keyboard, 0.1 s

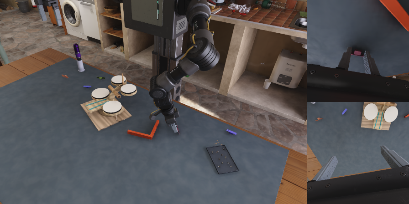R -472 321 1014, 0 100 0, 81 0 -58, 110. L 115 797 793, 32 95 3, -8 -1 100, 32. Camera 823, 0 62 78, 100 0 0

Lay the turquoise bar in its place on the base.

L> d2 f3 z10
